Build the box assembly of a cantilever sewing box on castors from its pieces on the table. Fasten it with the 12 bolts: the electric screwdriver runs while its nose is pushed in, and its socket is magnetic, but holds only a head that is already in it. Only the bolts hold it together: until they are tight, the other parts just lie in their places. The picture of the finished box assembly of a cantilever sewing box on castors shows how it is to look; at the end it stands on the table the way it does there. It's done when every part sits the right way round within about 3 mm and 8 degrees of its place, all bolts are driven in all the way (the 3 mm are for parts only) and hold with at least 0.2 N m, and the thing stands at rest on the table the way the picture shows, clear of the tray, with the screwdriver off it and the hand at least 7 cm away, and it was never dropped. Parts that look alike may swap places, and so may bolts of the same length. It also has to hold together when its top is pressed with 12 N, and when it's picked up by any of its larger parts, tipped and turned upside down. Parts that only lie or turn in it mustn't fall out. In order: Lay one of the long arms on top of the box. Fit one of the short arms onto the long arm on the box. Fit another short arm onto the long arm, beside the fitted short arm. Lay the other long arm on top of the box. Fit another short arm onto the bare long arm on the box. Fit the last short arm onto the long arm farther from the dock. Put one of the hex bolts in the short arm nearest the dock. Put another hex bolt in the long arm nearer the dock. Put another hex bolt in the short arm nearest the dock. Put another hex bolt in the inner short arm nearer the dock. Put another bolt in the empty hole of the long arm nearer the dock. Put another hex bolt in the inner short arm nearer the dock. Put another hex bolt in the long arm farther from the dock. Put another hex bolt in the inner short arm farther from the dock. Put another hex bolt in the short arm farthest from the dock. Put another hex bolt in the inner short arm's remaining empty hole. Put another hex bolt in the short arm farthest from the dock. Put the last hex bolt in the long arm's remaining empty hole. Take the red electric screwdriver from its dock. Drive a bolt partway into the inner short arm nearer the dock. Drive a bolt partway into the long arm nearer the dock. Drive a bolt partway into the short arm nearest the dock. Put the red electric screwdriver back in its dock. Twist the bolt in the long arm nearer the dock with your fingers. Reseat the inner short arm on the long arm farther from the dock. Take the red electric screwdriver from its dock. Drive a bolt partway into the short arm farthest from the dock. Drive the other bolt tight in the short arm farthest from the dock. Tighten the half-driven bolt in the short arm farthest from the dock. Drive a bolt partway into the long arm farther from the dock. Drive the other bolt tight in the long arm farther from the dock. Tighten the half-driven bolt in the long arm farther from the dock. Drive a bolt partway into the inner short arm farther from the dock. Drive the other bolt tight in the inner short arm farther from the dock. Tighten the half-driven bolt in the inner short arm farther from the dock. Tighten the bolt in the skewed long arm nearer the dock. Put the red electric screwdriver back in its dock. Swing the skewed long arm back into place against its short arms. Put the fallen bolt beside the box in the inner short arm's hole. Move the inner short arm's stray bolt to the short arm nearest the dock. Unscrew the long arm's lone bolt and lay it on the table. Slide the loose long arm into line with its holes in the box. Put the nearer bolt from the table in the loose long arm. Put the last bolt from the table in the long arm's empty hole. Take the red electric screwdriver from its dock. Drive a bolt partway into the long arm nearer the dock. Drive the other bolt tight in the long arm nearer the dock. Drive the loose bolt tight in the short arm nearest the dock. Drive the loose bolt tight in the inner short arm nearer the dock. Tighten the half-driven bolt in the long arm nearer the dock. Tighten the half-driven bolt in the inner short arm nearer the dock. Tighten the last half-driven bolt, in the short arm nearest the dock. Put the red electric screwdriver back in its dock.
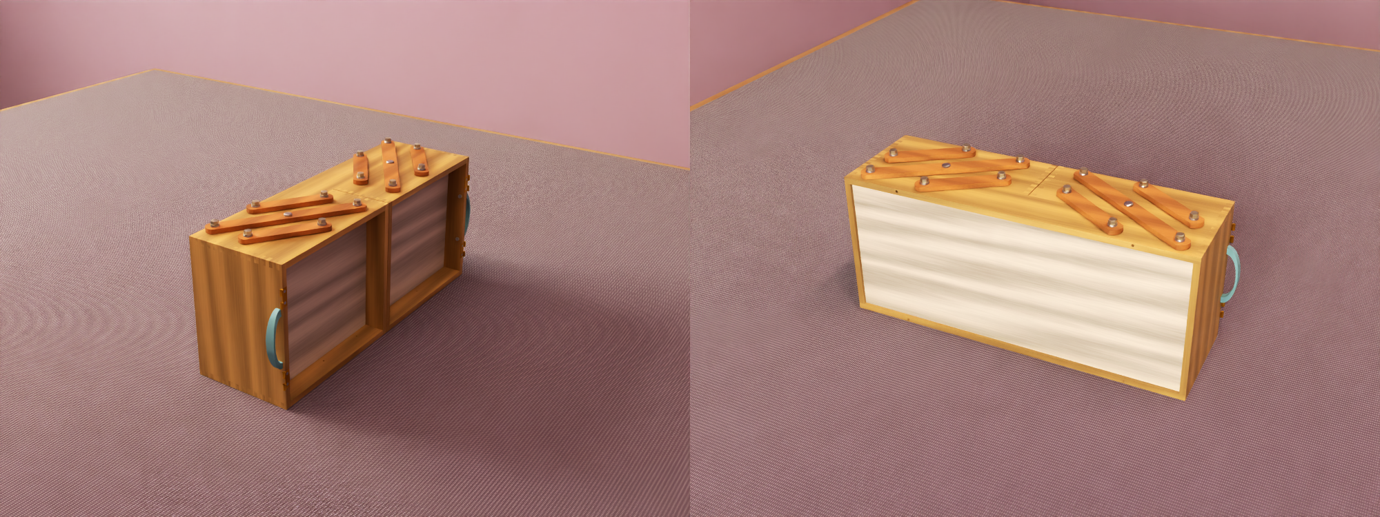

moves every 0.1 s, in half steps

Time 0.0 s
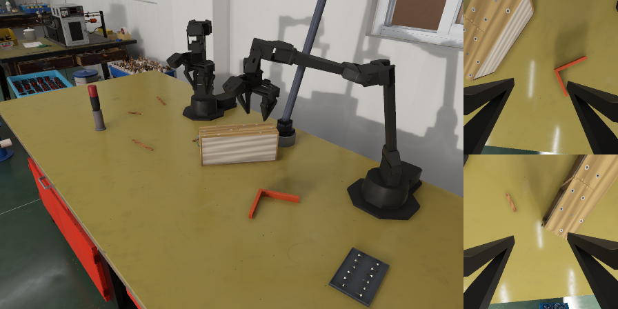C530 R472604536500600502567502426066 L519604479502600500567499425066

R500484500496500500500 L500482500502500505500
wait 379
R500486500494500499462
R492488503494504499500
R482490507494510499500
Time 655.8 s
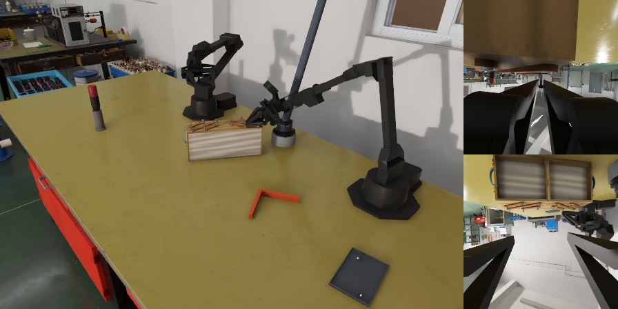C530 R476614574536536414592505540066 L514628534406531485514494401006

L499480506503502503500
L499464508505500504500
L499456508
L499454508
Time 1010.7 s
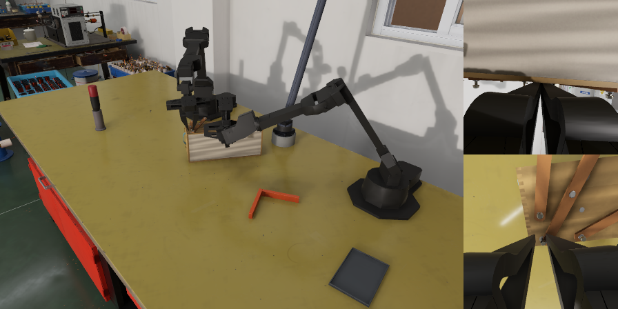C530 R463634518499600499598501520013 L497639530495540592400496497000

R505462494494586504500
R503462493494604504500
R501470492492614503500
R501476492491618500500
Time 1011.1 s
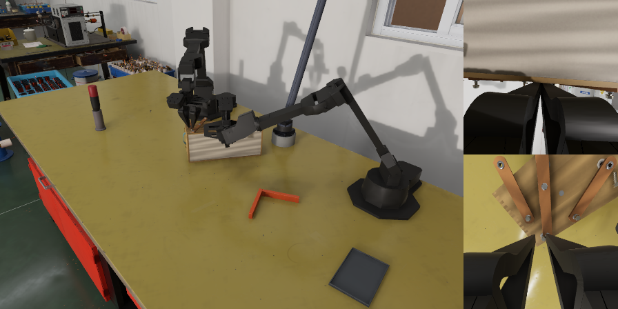C530 R463631518496600501592504462013 L497639530495540592400496497000

R501480492491618500500
R500482491492620499500
R501484492492620499500
R501486492492620499500
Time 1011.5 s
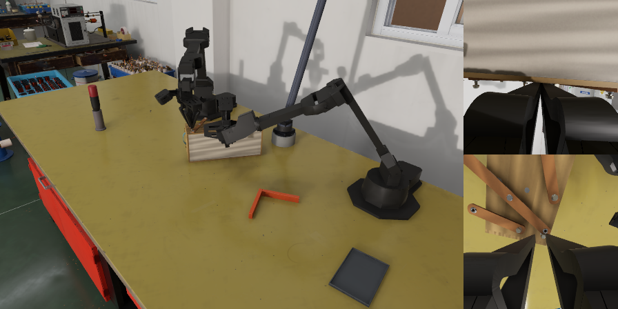C530 R463631518496600501545503411013 L497639530495540592400496497000

R501486494492620499500
R501488494492620499500
R498486495492620499500
R497484497491620500500
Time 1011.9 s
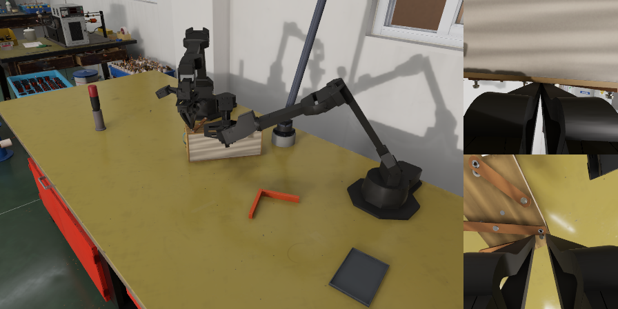C530 R464631518497600502486501401013 L497639530495540592400496497000

R496480498491616500500
R496476498489612500500
R496476498489596500500
R496478498491578500500
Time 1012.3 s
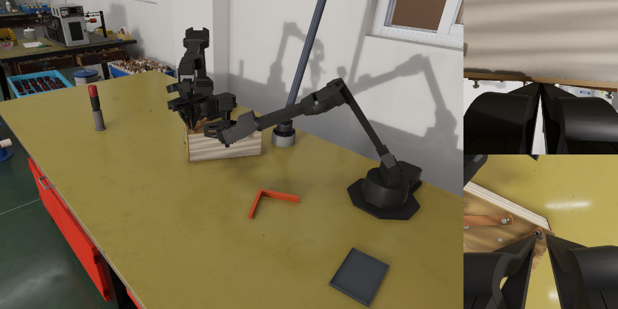C530 R464632518497600501428499431013 L497639530495540592400496497000

R496482498494554499500
R496490498496532500500
R496494498
R496500498
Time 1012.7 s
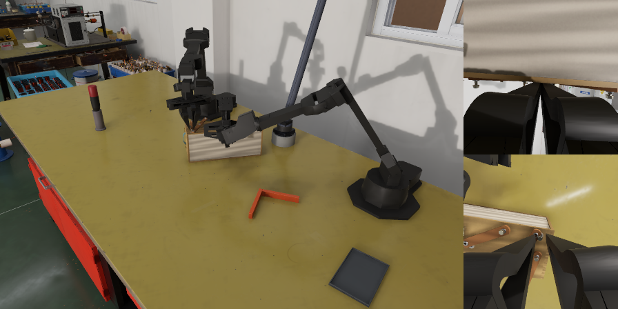C530 R464632518497600501411498455013 L497639530495540592400496497000

R496498498498504499500
R496496498
hold
hold
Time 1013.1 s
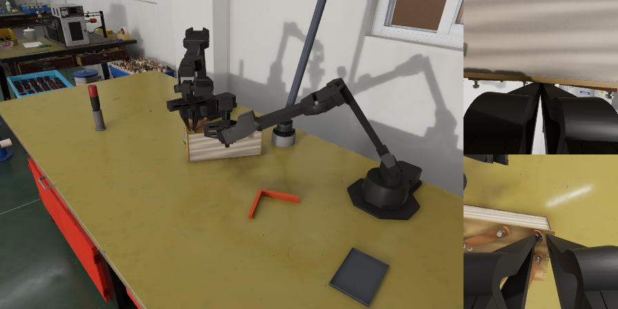C530 R464633518498600501410498456013 L497639530495540592400496497000

hold
hold
R496490498497502501487
hold
hold
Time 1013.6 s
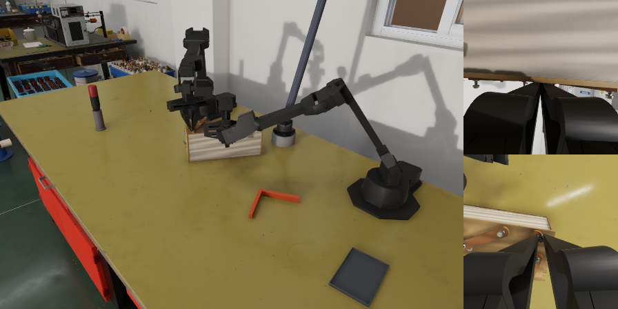C530 R464633518498600501410498456006 L497639530495540592400496497000

hold
hold
hold
hold
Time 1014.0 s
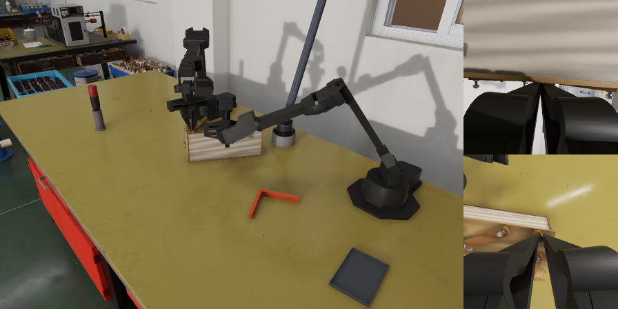C530 R464633518498600501410498456006 L497639530495540592400496497000

hold
hold
hold
hold
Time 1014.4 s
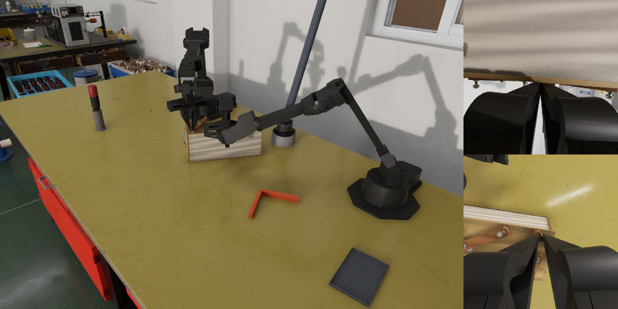C530 R464633518498600501410498456006 L497639530495540592400496497000

hold
hold
hold
hold
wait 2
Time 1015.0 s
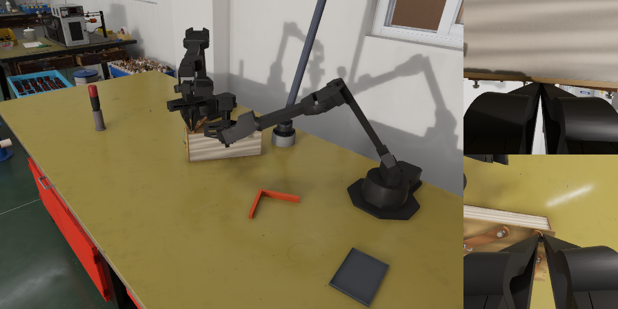C530 R464633518498600501410498456006 L497639530495540592400496497000

hold
hold
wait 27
R495490498496502500515
R495490498496502500505
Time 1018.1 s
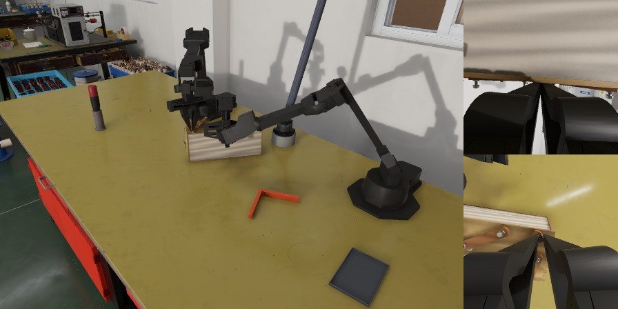C530 R464633518498600501410498456011 L497639530495540592400496497000

hold
hold
R496486500
R496474498496502500500
R496462498493502501500
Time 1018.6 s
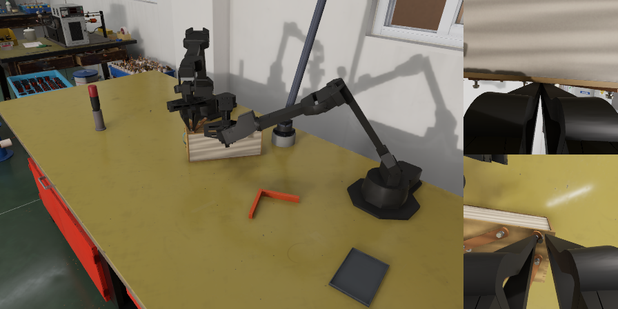C530 R464634518498600501410498456011 L497639530495540592400496497000

R497456497
R501456494
R503464493491500500500
R507476494
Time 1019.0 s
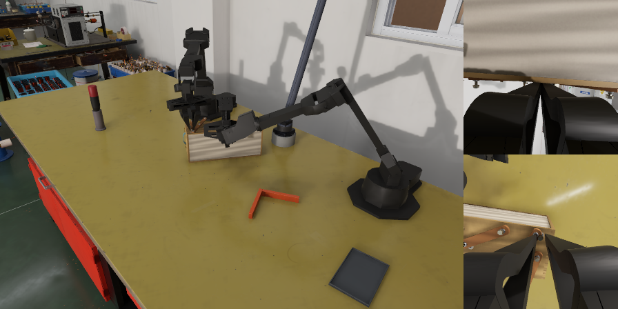C530 R464633519497600502410499456011 L497639530495540592400496497000

R506484496493500501500
R506490496496500500500
hold
R504488500
R504488500496498500489
hold
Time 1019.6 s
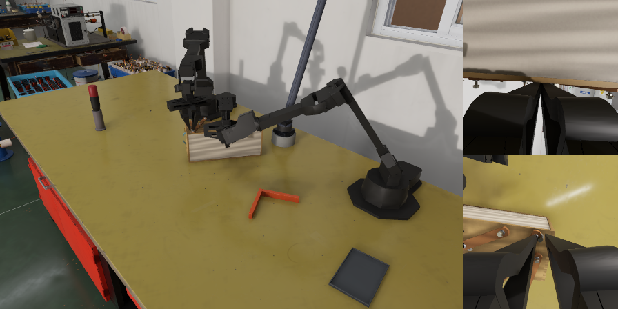C530 R464633518497600501410498456010 L497639530495540592400496497000

hold
hold
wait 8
R504486500496500500515
R504486500496500500505
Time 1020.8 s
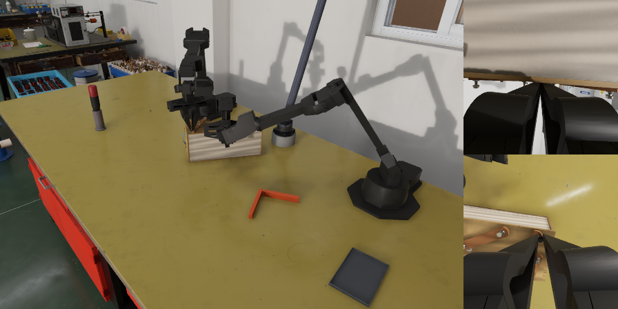C530 R464633518497600501410498456006 L497639530495540592400496497000

hold
hold
R505480498
R503470497494498499500
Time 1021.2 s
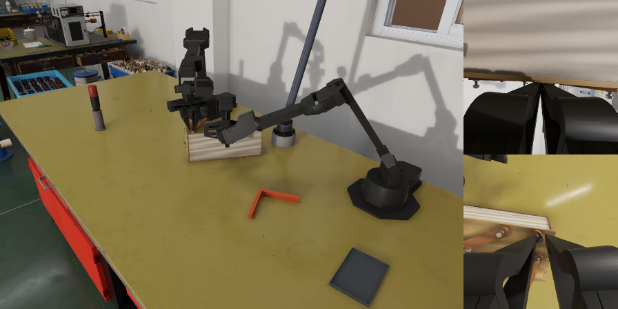C530 R464634518497600501410498456011 L497639530495540592400496497000

R502460496492498499500
R500456496
R496456494
R494466493491500500500
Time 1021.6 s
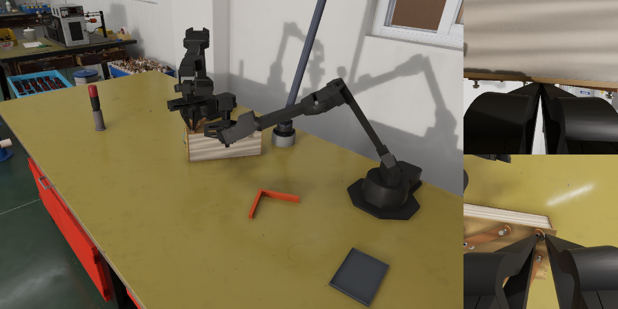C530 R464633519498600502410499455011 L497639530495540592400496497000

R492476492
R492482494494502499500
R492486494
R493488497
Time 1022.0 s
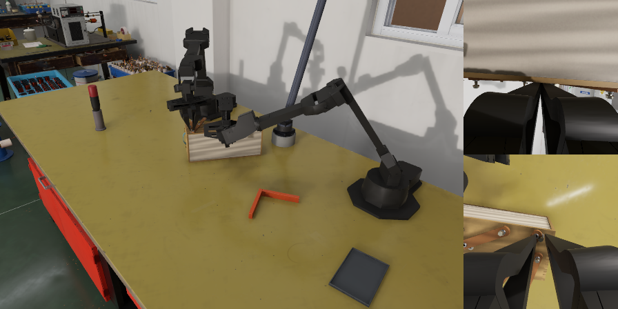C530 R464633518498600501410499456011 L497639530495540592400496497000

R495488498496500500500
hold
R496488498497500501489
hold
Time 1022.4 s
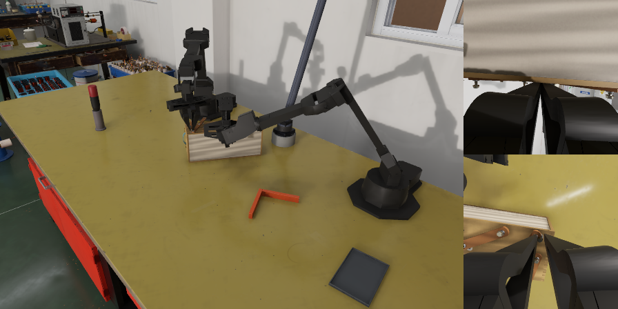C530 R464633518498600501410499456007 L497639530495540592400496497000

hold
hold
hold
hold
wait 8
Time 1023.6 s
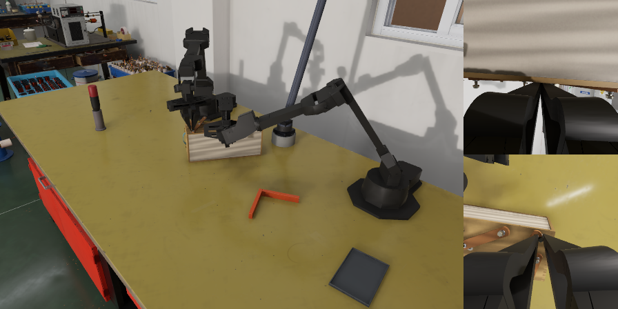C530 R464633518498600501410499456006 L497639530495540592400496497000

hold
hold
R495488498497496501500
R495488498497482501500
